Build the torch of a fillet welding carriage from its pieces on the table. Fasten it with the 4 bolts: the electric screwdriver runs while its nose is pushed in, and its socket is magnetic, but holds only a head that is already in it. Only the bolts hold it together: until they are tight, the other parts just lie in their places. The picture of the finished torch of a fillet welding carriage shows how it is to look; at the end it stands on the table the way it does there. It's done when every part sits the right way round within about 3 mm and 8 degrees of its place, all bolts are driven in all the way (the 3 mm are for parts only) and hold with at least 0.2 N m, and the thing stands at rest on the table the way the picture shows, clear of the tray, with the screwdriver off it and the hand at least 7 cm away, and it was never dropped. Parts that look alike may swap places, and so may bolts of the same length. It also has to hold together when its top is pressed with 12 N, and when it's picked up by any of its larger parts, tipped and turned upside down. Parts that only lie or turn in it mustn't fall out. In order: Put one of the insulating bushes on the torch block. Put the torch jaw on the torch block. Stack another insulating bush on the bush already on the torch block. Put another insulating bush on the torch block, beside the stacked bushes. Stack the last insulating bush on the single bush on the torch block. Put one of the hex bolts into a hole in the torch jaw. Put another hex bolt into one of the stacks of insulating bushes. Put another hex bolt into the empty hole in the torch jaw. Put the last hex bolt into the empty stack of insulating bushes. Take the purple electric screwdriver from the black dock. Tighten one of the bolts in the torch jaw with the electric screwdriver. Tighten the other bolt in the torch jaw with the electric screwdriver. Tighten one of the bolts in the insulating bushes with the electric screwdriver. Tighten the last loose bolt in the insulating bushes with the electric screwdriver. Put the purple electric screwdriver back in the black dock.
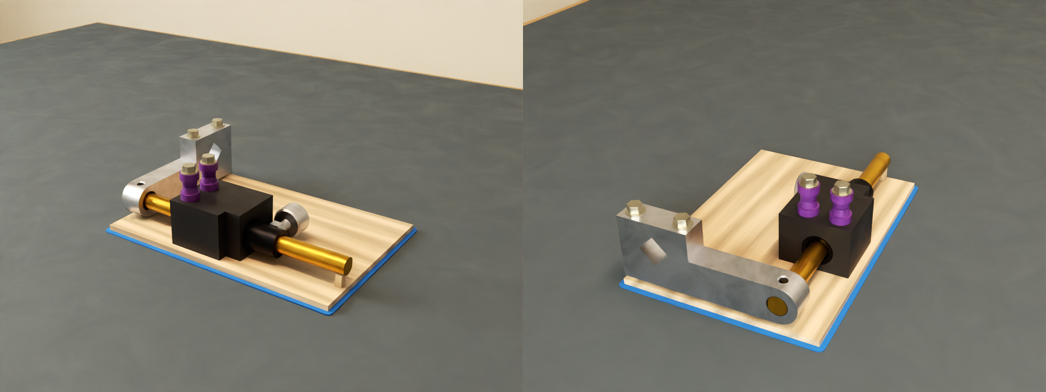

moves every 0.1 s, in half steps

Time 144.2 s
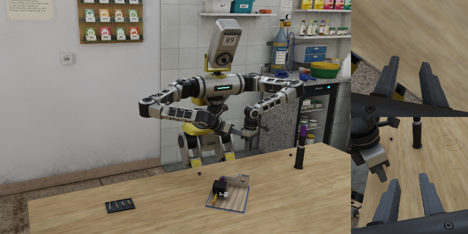C518 R574639627582546534545486412027e466612640 L596677662500600500440500420030e659597689

R478500497500506500500 L485500492500506500500 B500500473
R479500499500506500500 L484500490500506500500 B500500467
R478500497500506500500 L485500492500506500500 B500500460
R478500497500506500500 L485500492500506500500 B500500454
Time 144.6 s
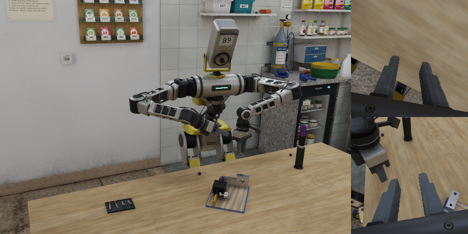C518 R560639625586546523533486406027e453611653 L586677657500600500430500429030e651598677

R479500499500506500500 L484500495500506500500 B500500448
R479500501500504500500 L484500497500506500500 B500500443
R482500502500504500500 L486500496500506500500 B500500439
R482500504500504500500 L488500496 B500500434
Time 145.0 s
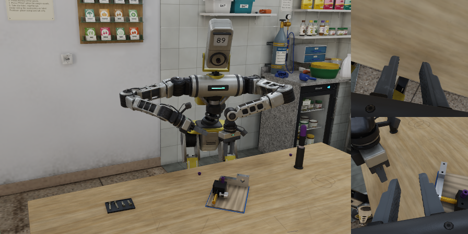C518 R534639627589546502509486401027e438610675 L566677651500600500415500448030e636598660

R484500503500504500500 L487500498500504500500 B500500430
R484500503500504500500 L487500500 B500500426
R487500504500504500500 L489500499500504500500 B500500424
R491500503 L492500501 B500500421
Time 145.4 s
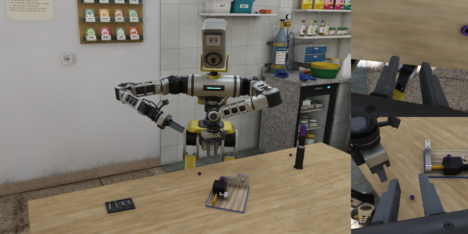C518 R507639636586546479484486402027e426609707 L545677651500600500404500471030e615599644

R493500504499502498500 L494500500498502501500 B500500419
R493500504 L494500500498502501500 B500500417
R495500504500502500500 L494498502500502500500 B500500417
R496500501 B500500417
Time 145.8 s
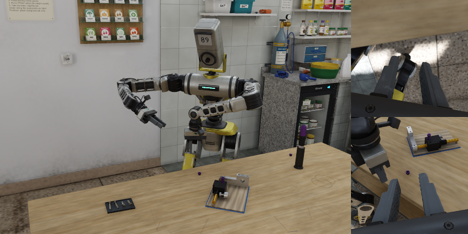C518 R482639652578545457458486410027e423609742 L523677657500600500400500498030e589599631

R498500501 B500500417
B500500417
B500500419
R503500497 L502500499 B500500421
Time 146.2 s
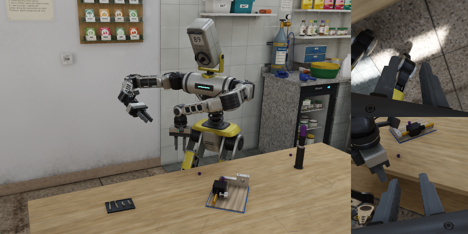C518 R464639673565545439437486423027e429609774 L504677667500600500403500523030e562599626

R504500494 L503500497 B500500424
R504500494500498500500 L505500496500498500500 B500500427
R506500492500496500500 L507500496500496500500 B500500431
R505500490 L506500494 B500500434
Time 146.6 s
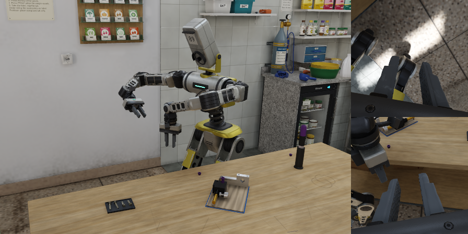C518 R453639692551545427423486438027e441609800 L492677679500600500409500542030e538599626

R504500488500496500500 L506500492500498500500 B500500439
R506500487 L508500491500496500500 B500500444
R506500485500496500500 L510500491500494500500 B500500449
R505500484500494500500 L509500489 B500500455
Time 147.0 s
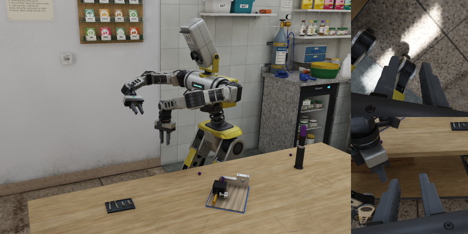C518 R449639705541545421416486448027e452610816 L485677687500600500415500553030e521598629

R505500482 L507500489500496500500 B500500461
R506500479500496500500 L508502487500494500500 B500500467
R506500479502494499500 L508500487500494500500 B500500473
R506500479502494499500 L508500487500494500500 B500500480
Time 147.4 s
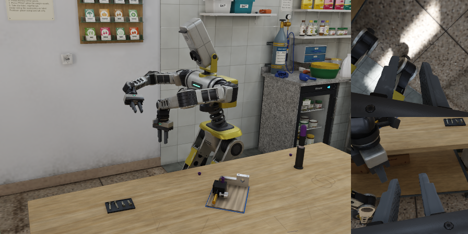C518 R447639712536546419412487454027e458611822 L482677692500600500419500559030e513598630

R505500477500494500500 L510500484500494500500 B500500487
R505500477500494500500 L510500484500494500500
R503500478500494500500 L510500484500494500500 B504500499
R505500482500494500500 L508500487 B513500500
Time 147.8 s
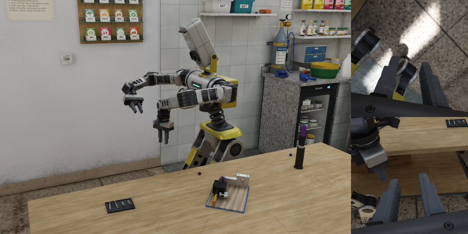C518 R447639709539545420414486451027e456613819 L483677689500600500417500556030e512598628

R502502487 L502502493500498500500 B525500500
L499502496500498500500 B536500500
R497502497 B546500500
B554500500
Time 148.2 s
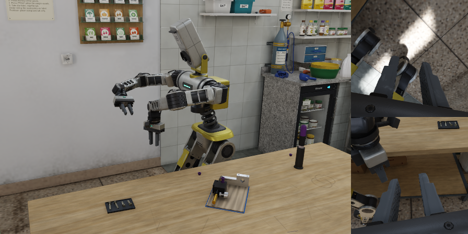C518 R432639700539546420414486450027e442613811 L468677681499600500417499556030e500598621

B560500500
B563500500
B564500500
B563500500
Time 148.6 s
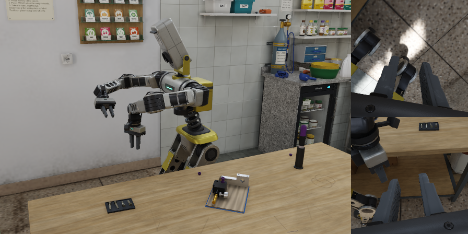C518 R407639688539546420414487450027e418613799 L443677668500600500417500556030e476598609

B560500500
B555500500
B548500500
B539500500
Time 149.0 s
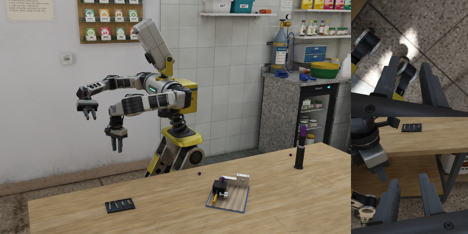C518 R386639677539546420414487450027e396613788 L422677658500600500417500556030e454598598

B529500500
B518500500
B507500501
R504498499e497494499 L504498499 B500500504
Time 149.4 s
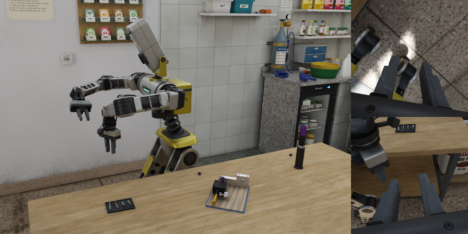C518 R380639674540546420414487450027e388613784 L416677655500600500417500556030e446598594

R504498494500498500500 L507498496500498500500 B499500510
R504500486500496500500 L507500489500496500500 B500500517
R504500480500494500500 L506502485500494500500 B500500524
R508500479500494500500 L508500487500494500500 B500500531
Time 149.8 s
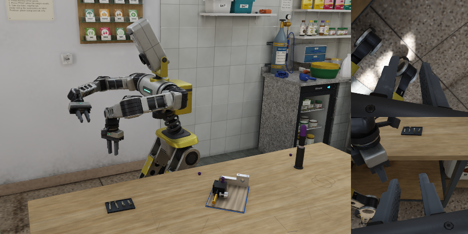C518 R383639665547545424420487442027e383613776 L421677649500600500412500548030e453598591

R508500479500494500500 L511500488500494500500 B501500537
R508500479500494500500 L510500486500494500500 B501500542
R508500480500496500500 L510500486500494500500 B500500548
R509500482500496500500 L513500489500494500500 B500500554
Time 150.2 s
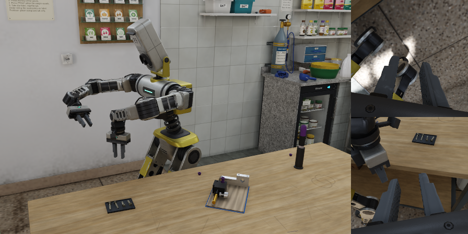C518 R391639647559545434431487429027e372614757 L431677638500600500405500531030e471598585

R509500482500494500500 L512500492500496500500 B500500559
R510500484500494500500 L510500491500496500500 B500500564
R510500486500496500500 L510500491500496500500 B500500568
R511500488 L511500494500496500500 B500500572
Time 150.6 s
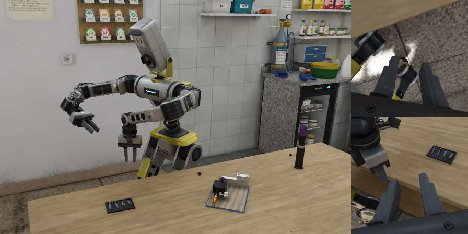C518 R407639626574545450450487415027e363614730 L447677627500600500400500508030e496598583

R509500489500498500500 L511500494500496500500 B500500575
R510500491500496500500 L509500497500496500500 B500500577
R508498493 L508500498 B500500580
R507498496498498501500 L506500498500498500500 B500500582
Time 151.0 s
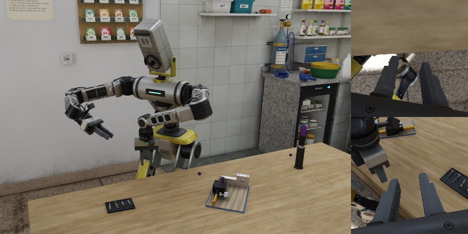C518 R429639608584545470474487404027e361615697 L468677619500600500402500482030e526598589

R507500496498498501500 L506500498500498500500 B500500583
L506500498 B500500583
R502500499 B500500584
B500500583
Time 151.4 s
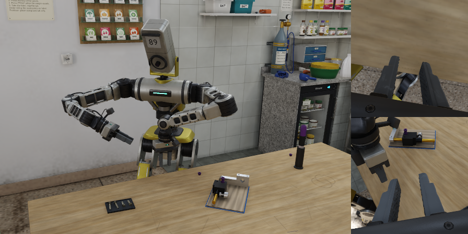C518 R456639596589545493500486401027e367615664 L490677617499600500410499457030e554598603

B500500582
R498500501 L498500501 B500500581
R496500501 L496500501 B500500579
R494500502 L496500499 B500500576
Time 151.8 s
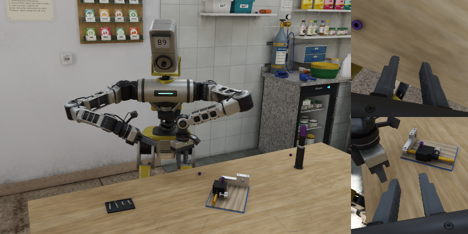C518 R482639592588545515524486404027e379615636 L510677621499600500423499436030e576598622

R492500501500502500500 L493500498500502500500 B500500572
R489500499500504500500 L493500498 B500500569
R487500500500504500500 L491500497500504500500 B500500565
R487500500500504500500 L491500497 B500500560
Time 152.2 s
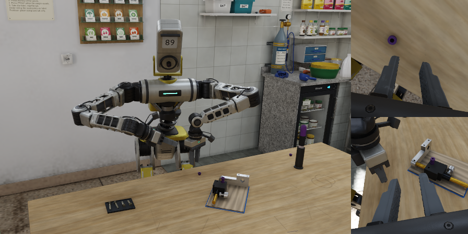C518 R502639593584545531541486410027e393615616 L525677626499600500436499423030e589598642

R485500499500504500500 L490500495499504498500 B500500555
R484500497500504500500 L489500493500504500500e486492490 B500500550
R484500497500504500500e484490508 L489500493500504500500 B500500544
R482500495500504500500 L489498493500504500500 B500500538
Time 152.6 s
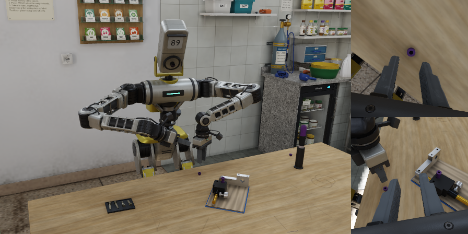C518 R514639595579545540551486415027e404614604 L533677631500600500446500416030e595597657

R480498496500506500500 L487498492500506500500 B500500532
R480500496500506500500 L487500492500506500500 B500500526
R479500494500506500500 L485502492500506500500 B500500519
R479500492500506500500 L484500490500506500500 B500500512
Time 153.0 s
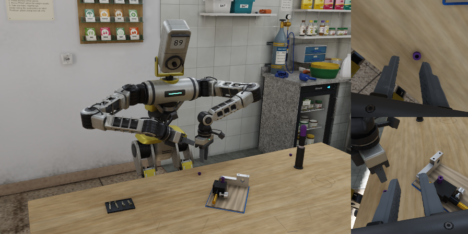C518 R517639596578545543553486417027e408613600 L535677633500600500448500415030e596597663

R477500493500506500500 L486500488500506500500 B500500506
R479500494500506500500 L486500490500506500500
R482500495 L489500493500504500500
R489500497500502500500 L492500496
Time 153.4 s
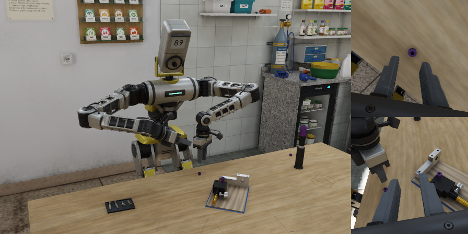C518 R514639595579545540551486415027e404612601 L533677631500600500446500416030e594598662

R493502498 L497500497500502500500
L499500498
R500500500
hold
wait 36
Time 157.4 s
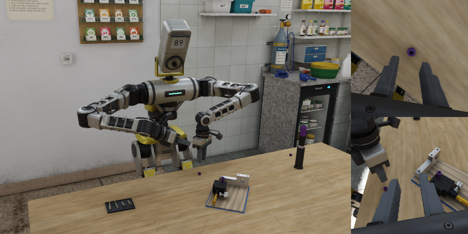C518 R513639595580545540551486415027e404612602 L532677631500600500445500417030e593598661

L498506501
L496514499500502500500
L494524500
L494536500500502500500
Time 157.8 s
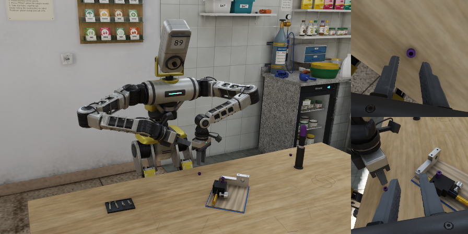C518 R513639595580545540551486415027e404612602 L532680631500600500444500417030e593599660

L494540500500502500500
L496536499
L498528501
L497518499
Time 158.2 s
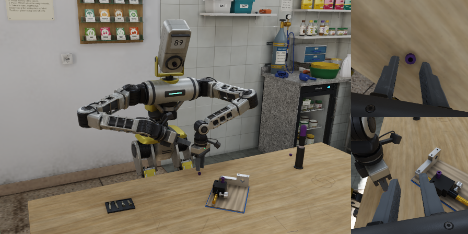C518 R513639595580545540551486415027e404612602 L531688631500600500444500417030e591604659

L497510499
L500504500
hold
hold
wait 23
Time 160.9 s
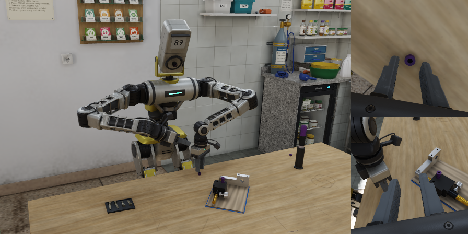C518 R513639595580545540551486415027e404612602 L531689631500600500444500417030e591605659

L500506500
L497516499
L497520499
L500520500
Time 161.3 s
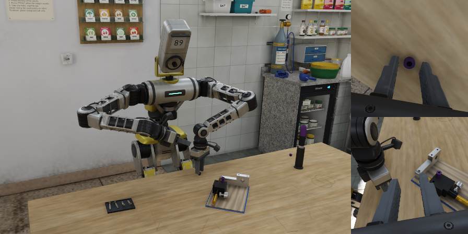C518 R513639595580545540551486415027e404612602 L530692631500600500443500418030e590607658

L501512502
L500504500
hold
L500500500500500500470
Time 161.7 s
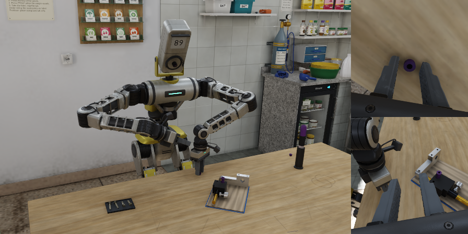C518 R513639595580545540551486415027e404612602 L530694631500600500444500417029e590608658

hold
hold
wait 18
L500496500
L498490501
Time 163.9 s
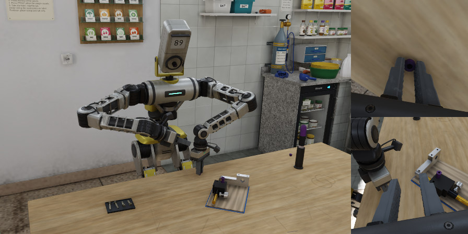C518 R513639595580545540551486415027e404612602 L530693631500600500443500418015e590608658

L499478498499500503500
L501470496496498508500
L501466491492496520500
L500464487485494530500
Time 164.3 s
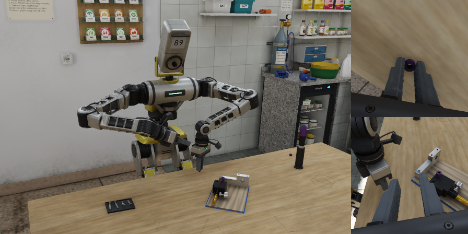C518 R513639595580545540551486415027e404612602 L530687630493600496445493417015e594605662

L500466481480492542500
L497468478478490554500
R503506503503500497500 L499468477477490558500e555526591
R506514511506502494500 L499466477478490560500
